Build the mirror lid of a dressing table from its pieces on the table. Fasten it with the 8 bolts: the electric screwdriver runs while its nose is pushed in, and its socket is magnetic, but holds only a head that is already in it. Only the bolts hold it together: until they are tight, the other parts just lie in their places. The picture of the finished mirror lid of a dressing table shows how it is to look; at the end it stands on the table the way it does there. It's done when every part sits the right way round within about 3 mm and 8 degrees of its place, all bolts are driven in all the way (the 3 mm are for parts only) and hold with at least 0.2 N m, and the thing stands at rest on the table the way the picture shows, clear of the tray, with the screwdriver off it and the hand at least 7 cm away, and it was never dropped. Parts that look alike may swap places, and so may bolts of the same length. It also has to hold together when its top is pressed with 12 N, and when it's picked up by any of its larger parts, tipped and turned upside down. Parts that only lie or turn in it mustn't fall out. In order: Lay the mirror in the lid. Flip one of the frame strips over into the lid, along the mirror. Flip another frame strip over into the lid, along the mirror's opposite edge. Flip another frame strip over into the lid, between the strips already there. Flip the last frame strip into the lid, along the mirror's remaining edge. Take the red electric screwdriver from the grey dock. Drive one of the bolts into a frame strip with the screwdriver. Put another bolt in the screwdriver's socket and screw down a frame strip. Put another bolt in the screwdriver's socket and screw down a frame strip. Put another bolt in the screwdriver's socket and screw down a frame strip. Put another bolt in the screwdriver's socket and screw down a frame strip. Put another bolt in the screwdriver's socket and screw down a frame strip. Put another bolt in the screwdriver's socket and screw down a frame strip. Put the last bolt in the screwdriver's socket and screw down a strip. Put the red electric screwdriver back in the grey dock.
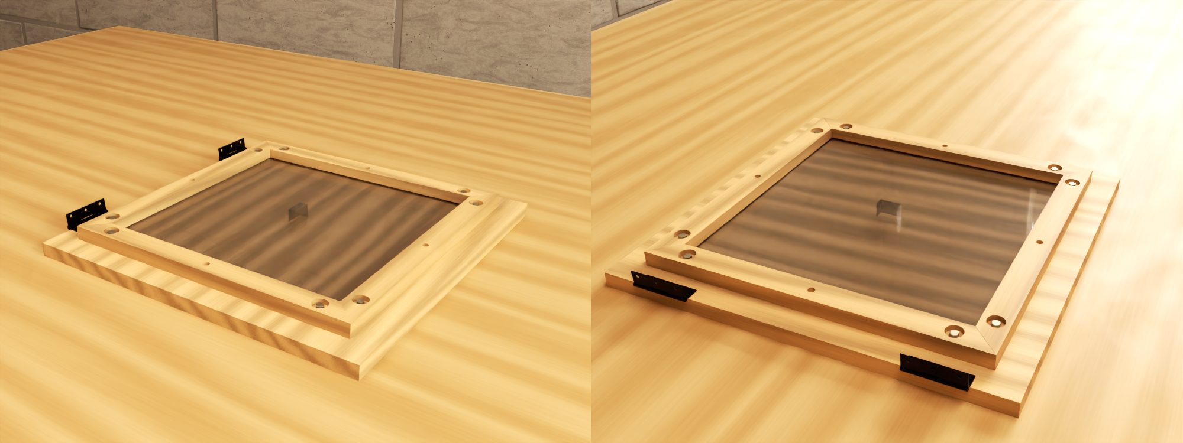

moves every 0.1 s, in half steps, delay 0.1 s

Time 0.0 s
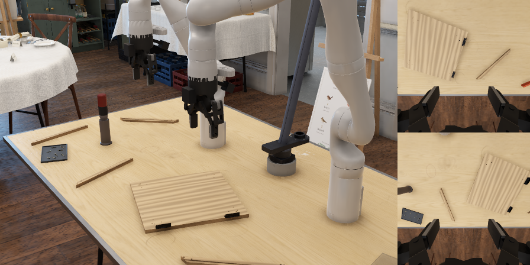C522 R455623662498600499557500418085e464542740 L503635578502600499556498417085e579537570

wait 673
R500498500500502500500
R500496500499504502500
R497494501497506501500
R497492501496508503500
R497490501496510503500
R497488501496512503500
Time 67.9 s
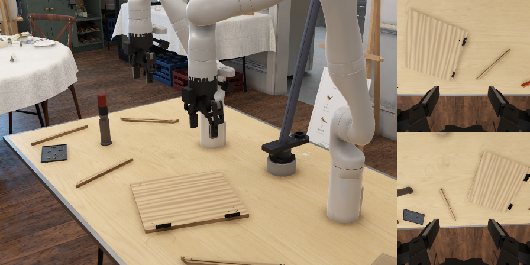C522 R454622662497600497553499415085e466542742 L503635578502600499556498417085e579537570

R495486502495514504500
R497484501495516504500
R497484501495518504500
R496482500493520505500
R496480500493520505500
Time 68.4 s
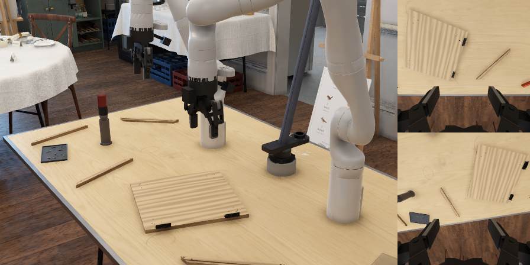C522 R453618663493600494540497409085e473539744 L503635578502600499556498417085e579537570

R496482500493522505500
R495482497493524505500
R494482499493526505500
R494482499493528508500
R495482497493528508500e544488499
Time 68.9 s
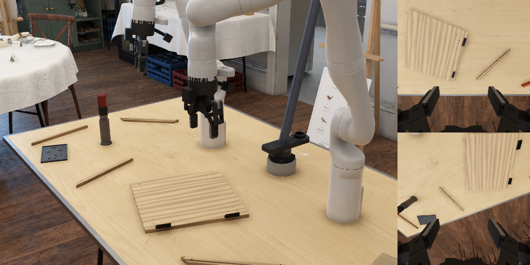C522 R452613662486598489520492402085e482536747 L503635578502600499556498417085e579537570

R497484494492528507500e546488496
R494488494493530505500e545490493
R494490494493530505500e546490487
R490492492493532505500
R491494491493532505500e541492479
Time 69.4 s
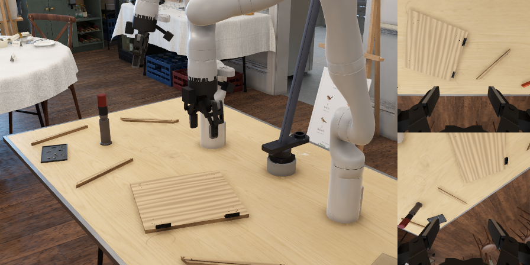C522 R451609661477596488493486401085e494533745 L503635578502600499556498417085e579537570

R491498488493532505500e544492474
R488502489493534505500
R486508488494534503500e535494467
R484512487494534503500
R482516488494534503500
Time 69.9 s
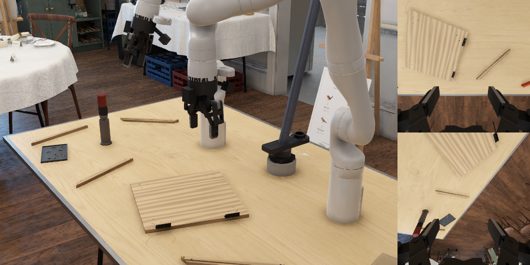C522 R447609658468594491460478411085e506531735 L503635578502600499556498417085e579537570

R481520489495536502500
R477524487495534502500
R475528488495534502500e511502451
R474534490494536499500
R469542490492540498500e494504449
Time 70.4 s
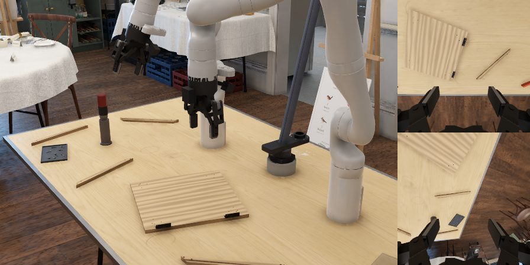C522 R443614656465594496438474426085e510531725 L503635578502600499556498417085e579537570

R470546492495538497500
R470542497495536497500e482506458
R470546497493534496500
R467548502493534496500e473508462
R469552503494536494500e469510462
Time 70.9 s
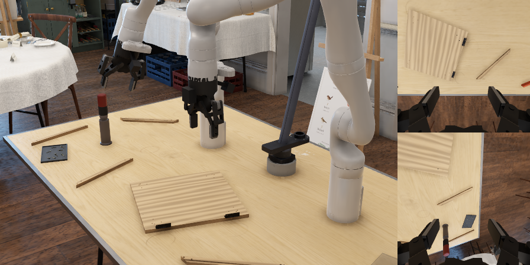C522 R434626654468595503415473455085e507533711 L503635578502600499556498417085e579537570

R468554505494536494500e464510466
R469552506494534494500
R470554509492534493500e460512473
R472554509493534492500e453512481
R472552514493532492500e452512483
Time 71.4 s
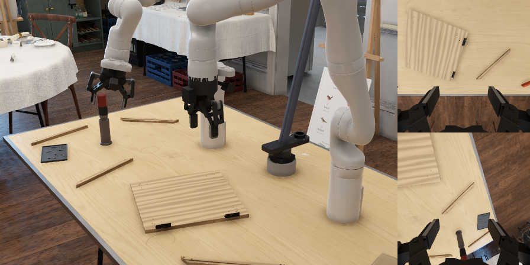C522 R425643655476597508403477491085e495537700 L503635578502600499556498417085e579537570

R475550511492532493500e455514486
R475550516495532493500e453514490
R479548513493530492500
R481544514493530492500e455514498
R482542515494528494500
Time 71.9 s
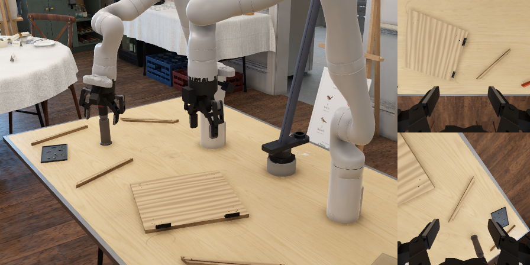C522 R419655658486599509403484519085e485540697 L503635578502600499556498417085e579537570

R482542515494526494500e457514503
R485538515495524493500
R486534513495524493500e459512507
R488530509494522494500
R489528512494520494500e468510512
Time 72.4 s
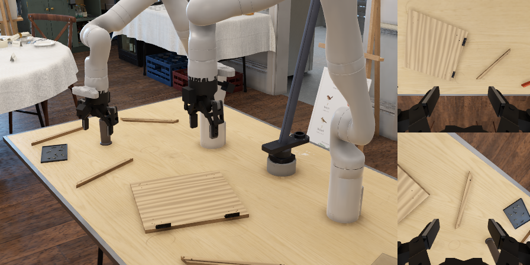C522 R415667662495600506411492545085e472544697 L503635578502600499556498417085e579537570

R491526511496518495500
R492522510496516495500e474508510
R495518509496514495500
R493514508497512496500
R496512503499508497500e484506507
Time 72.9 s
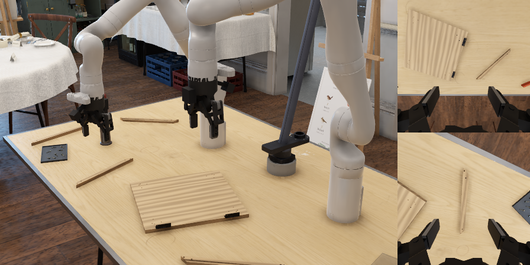C522 R413672665499600503418498558085e466546699 L503635578502600499556498417085e579537570

R497510505498506499500
R498504503498504499500
R499502502
hold
hold
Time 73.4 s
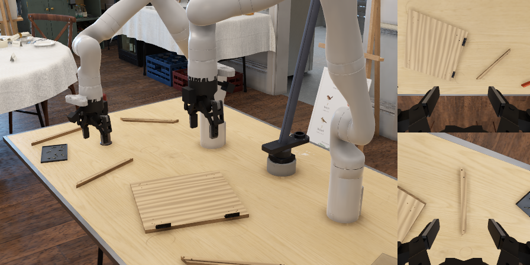C522 R412675666501600502421500562085e463547700 L503635578502600499556498417085e579537570

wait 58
L501500498500500500460
L511504492500492500460
L524510481500482500460
L542518466500468500460
L554524452500456500476
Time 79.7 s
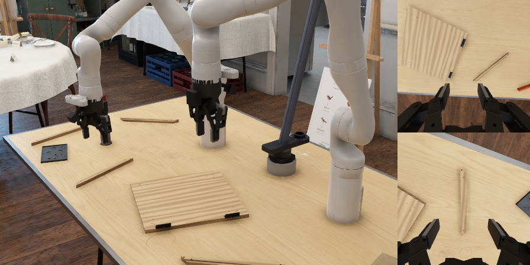C522 R412675666501600502421500562085e463547700 L506636576502600499563498422045e581536571

L561528447500450500500
L566530443500448500500
L568530444500446500500
L565530445500446500500
L564532446500446500500
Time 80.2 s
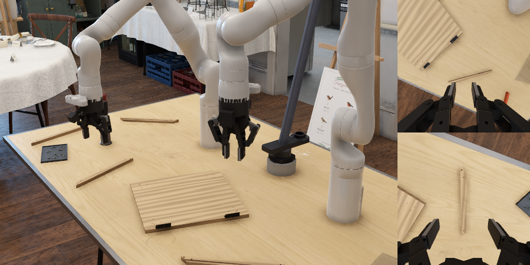C522 R412675666501600502421500562085e463547700 L524645560502600500594498466030e594533578

L561534447500446500500
L559532451499446502500
L560530453499446502500
L560530453500446500500
L559532451500446500500
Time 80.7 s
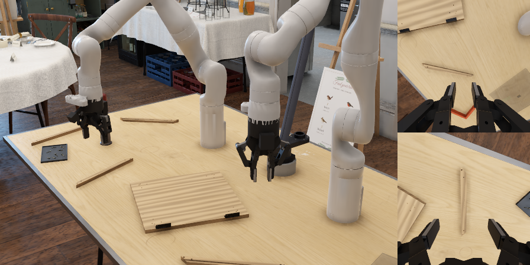C522 R412675666501600502421500562085e463547700 L539653547501600501599499511030e598532581

L557530451500446500500
L558530454498448499500
L557532456498448499500
L555532459500446500500
L555530459500446500500
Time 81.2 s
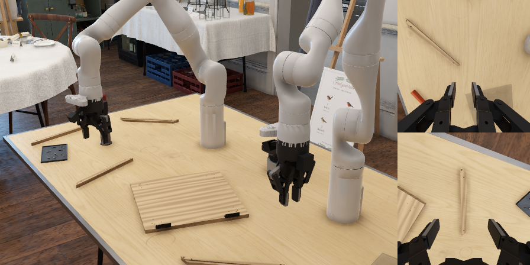C522 R412675666501600502421500562085e463547700 L554662534501600502581498558030e599532578

L555530459498446499500
L556532458498446499500
L557532459500446500500
L560532462500446500500
L562532463498448499500
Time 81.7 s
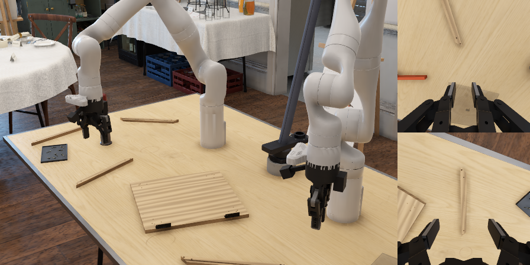C522 R412675666501600502421500562085e463547700 L571671522500600503537497593030e598534570

L563532462498448499500
L563530462498446499500
L563530462498446499500
L564532460498446499500
L564532463500448500500
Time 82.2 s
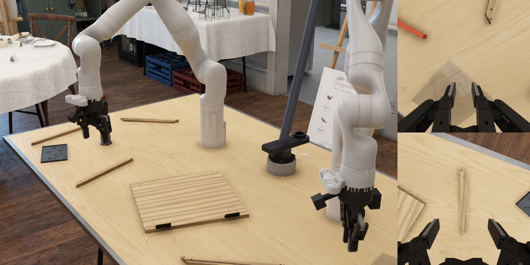C522 R412675666501600502421500562085e463547700 L586679512499600502492498600030e598536561

L565530465499448502500
L568528465498446499500
L569528463498446499500
L566528464498450499500
L563528469500454500500
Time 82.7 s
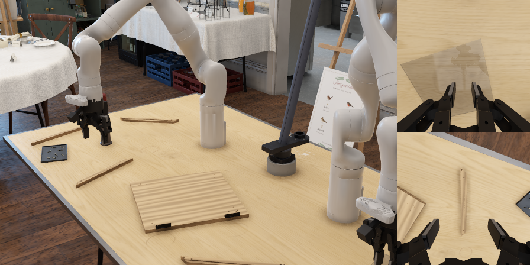C522 R412675666501600502421500562085e463547700 L607688500498600501441498581030e601542546

L549522477500464500500
L534514484498476499500
L516506493498488499500
hold
hold
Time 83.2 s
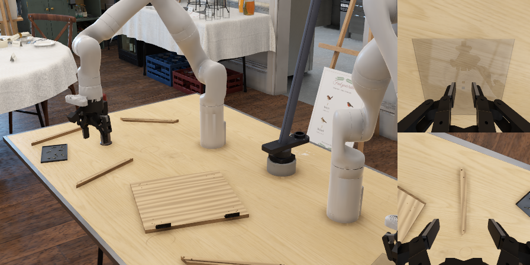C522 R412675666501600502421500562085e463547700 L615692496498600501426498567030e603545540

hold
hold
hold
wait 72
L501504503
L509512509
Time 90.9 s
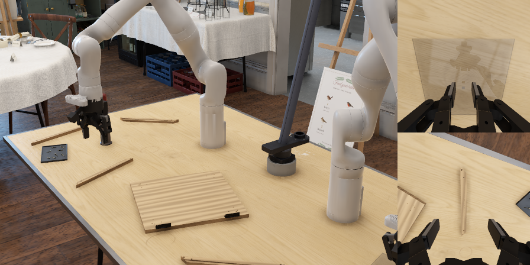C522 R412675666501600502421500562085e463547700 L615692497498600500426499567030e603545541

L516522516
L521532521
L520538522
L515538515
L506532506
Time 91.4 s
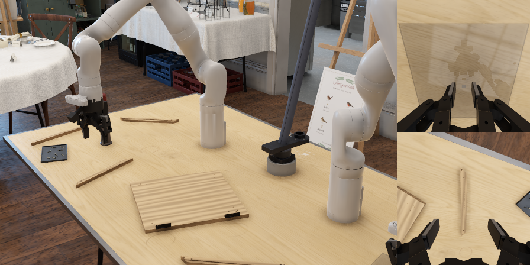C522 R412675666501600502421500562085e463547700 L619699501498600501426498567030e607548537

L502526501
L501518503
L500508500
L500502500
hold
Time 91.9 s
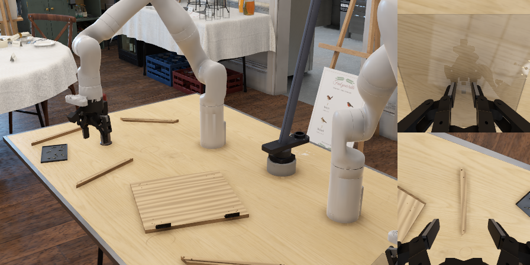C522 R412675666501600502421500562085e463547700 L620704501498600501426498567030e609551532

L500500500500500500470
hold
hold
hold
hold
hold
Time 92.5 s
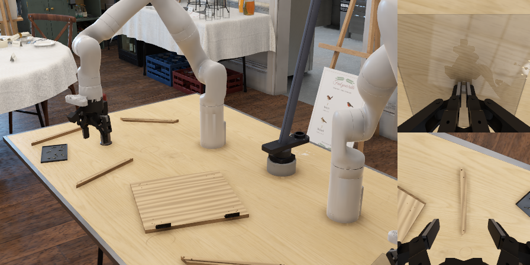C522 R412675666501600502421500562085e463547700 L620704502498600501426498567007e609551532

hold
hold
hold
hold
hold
hold
hold
hold
hold
hold
hold
hold
hold
hold
hold
hold
hold
hold
hold
hold
hold
hold
hold
L500500500
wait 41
R500500500500500500460
R503508504500500500460 L500486500
R509518509500500500460 L500468500
R518536521500500500472 L492440498500502500500
R525548530 L479424497
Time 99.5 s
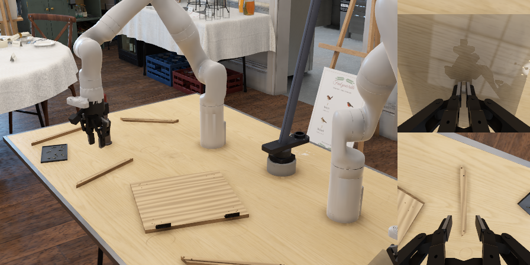C522 R414679668501600502421500562039e463548700 L619698502498600501426498568007e608547538

R527556533 L451436498500504500500
R525556530 L420464499500508500500
R521546523 L398484503500510500500
R516530516 L392492501500510500500
R509514509 L393496507500510500500
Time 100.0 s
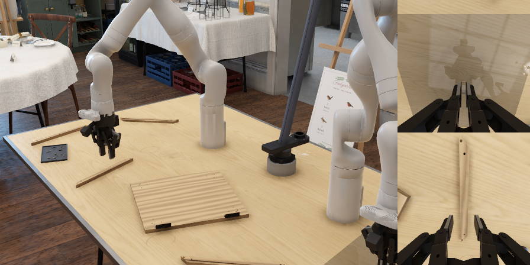C522 R420691675501600502421500562040e460549700 L601689502498600501430498571007e598542546

L394498514500512500500
L395498524500512500500
L395498533499512502500
L401498546499512502500
L410496560500512500500
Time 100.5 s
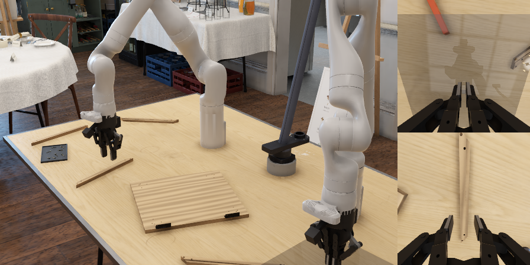C522 R420692675501600502421500562040e459549700 L572689508498600501438498578007e584542550

L418496569500510500500
L421498575501510503500
L427498578501510503500
L430496580500512500500
L429496577500512500500
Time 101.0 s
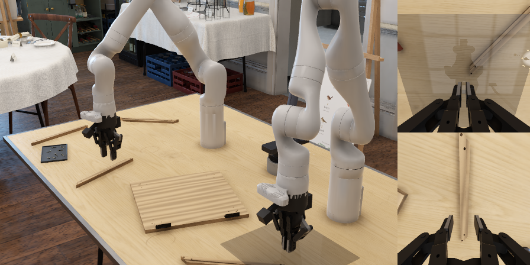C522 R420692675501600502421500562040e459549700 L550689528498600501446498584007e575540561

L425496577502510501500
L424500579502510501500
L423502581500510500500
L425500582500512500500
L429496582500512500500
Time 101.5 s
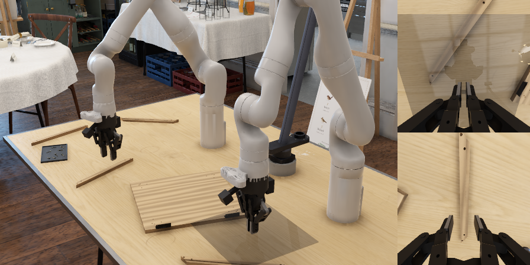C522 R420692675501600502421500562040e459549700 L530689549499600501454498589007e566541572

L433496584500510500500
L434498585502510501500
L436498586502510501500
L440500588500510500500e465514551
L442502591499510502500
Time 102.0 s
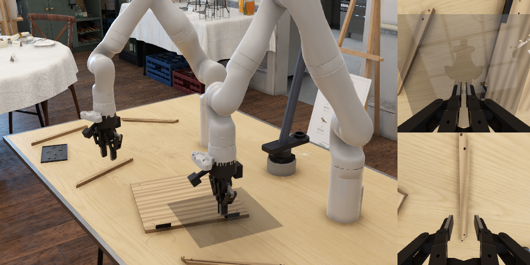C522 R420692675501600502421500562040e459549700 L512689572499600502462498593007e557543583

L444502592499508502500
L450502594502508501500
L452500595502508501500
L452500595500508500500
L450498598500508500500
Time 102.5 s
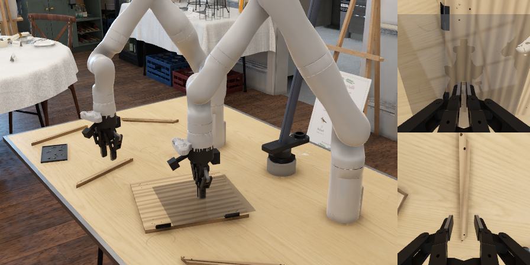C522 R420692675501600502421500562040e459549700 L498690598499600502469498595007e548547597

L454502591500508500500
L458510584502508501500
L470520561
L486528529
L495522504
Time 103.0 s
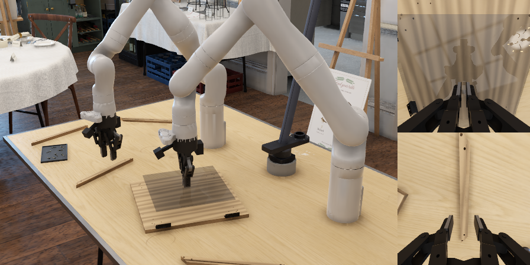C522 R420692675501600502421500562040e459549700 L488693619499600501475498597007e541554609

L498508499
L500498500499502502500
L501496498
L501496498500500500500
hold
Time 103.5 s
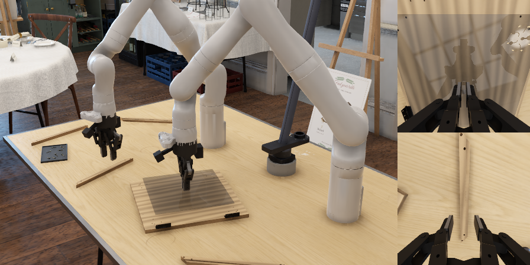C522 R420692675501600502421500562040e459549700 L487696619499600501476498597007e539555610

hold
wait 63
L500500500
L497508501
L497518501
L498520499
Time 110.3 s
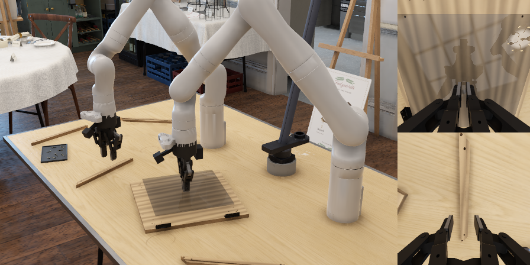C522 R420692675501600502421500562040e459549700 L487698619499600502475498597007e537556610

L500516500
L500510500
L500506500
L498502499
L500502500
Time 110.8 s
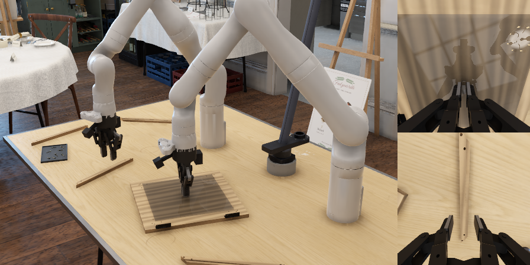C522 R420692675501600502421500562040e459549700 L487701619499600502475498597007e536558611

L500500500
L500500500
hold
hold
hold
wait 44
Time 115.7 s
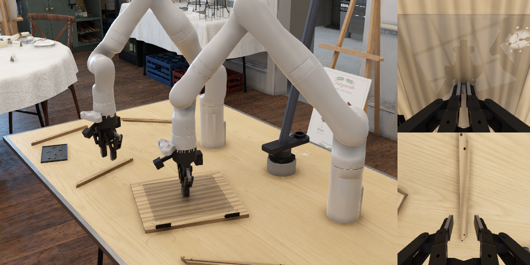C522 R420692675501600502421500562040e459549700 L487701619499600502475498597007e535558611

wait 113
L500502500500500500523
hold
hold
hold
L500500500
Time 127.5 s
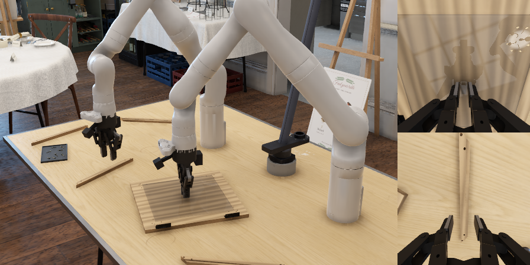C522 R420692675501600502421500562040e459549700 L487702619499600502475498597032e535558611

hold
R500504500500500500495 L500498500
R498518499 L498486499
R497532501 L498472499
R499538502 L496456500
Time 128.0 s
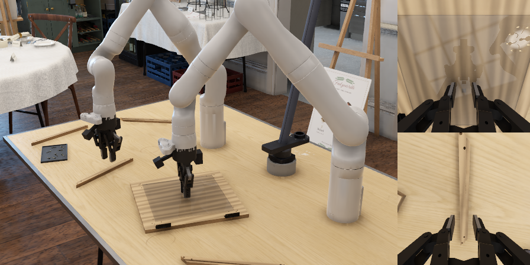C522 R420695675501600502421500562035e458550700 L487700619499600502475498597031e536558611

R499538502 L498450499
R502534501 L498456499
R500526500 L500470500
R500514500 L502486501
hold
